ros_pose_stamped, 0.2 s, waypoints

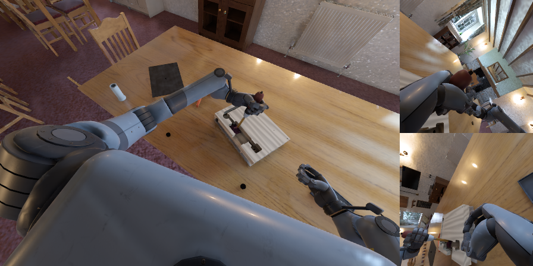R 360 -285 122, 36 93 1, 77 -29 -57, 0, tips 18 39 107, 24 50 109, 6 43 72, -13 41 64. L 486 -93 217, -76 -65 7, -63 75 18, 0, tips 39 -59 104, 24 -36 71, 6 -35 70, -12 -32 65. Base. Head 21 62. Camera 109 23 647, 44 17 -88, 36 -93 0
right_pose: {position: {x: 0.3604, y: -0.2855, z: 0.1220}, orientation: {x: -0.671, y: -0.210, z: -0.440, w: 0.559}}
right_gripper: {position: 0.0000}
right_thumb: {thumb_x: 0.0176, thumb_y: 0.0392, thumb_z: 0.1074}
right_index: {index_x: 0.0242, index_y: 0.0500, index_z: 0.1087}
right_middle: {middle_x: 0.0056, middle_y: 0.0435, middle_z: 0.0724}
right_ring: {ring_x: -0.0132, ring_y: 0.0406, ring_z: 0.0642}
left_pose: {position: {x: 0.4857, y: -0.0929, z: 0.2172}, orientation: {x: 0.294, y: -0.615, z: 0.192, w: 0.706}}
left_gripper: {position: 0.0000}
left_thumb: {thumb_x: 0.0385, thumb_y: -0.0594, thumb_z: 0.1040}
left_index: {index_x: 0.0240, index_y: -0.0365, index_z: 0.0710}
left_middle: {middle_x: 0.0056, middle_y: -0.0355, middle_z: 0.0703}
left_ring: {ring_x: -0.0124, ring_y: -0.0316, ring_z: 0.0645}
base: {forward: 0.0000, left: 0.0000, turn_left: 0.000}
head: {pan: 0.366, tilt: 1.086}

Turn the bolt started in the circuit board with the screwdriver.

right_pose: {position: {x: 0.3607, y: -0.2854, z: 0.1219}, orientation: {x: -0.672, y: -0.210, z: -0.439, w: 0.559}}
right_thumb: {thumb_x: 0.0178, thumb_y: 0.0396, thumb_z: 0.1072}
right_index: {index_x: 0.0242, index_y: 0.0496, index_z: 0.1084}
right_middle: {middle_x: 0.0056, middle_y: 0.0435, middle_z: 0.0718}
right_ring: {ring_x: -0.0132, ring_y: 0.0406, ring_z: 0.0643}
left_pose: {position: {x: 0.4863, y: -0.0922, z: 0.2163}, orientation: {x: 0.297, y: -0.613, z: 0.189, w: 0.707}}
left_thumb: {thumb_x: 0.0365, thumb_y: -0.0644, thumb_z: 0.1019}
left_index: {index_x: 0.0230, index_y: -0.0435, index_z: 0.0560}
left_middle: {middle_x: 0.0076, middle_y: -0.0455, middle_z: 0.0563}
left_ring: {ring_x: -0.0124, ring_y: -0.0436, ring_z: 0.0535}
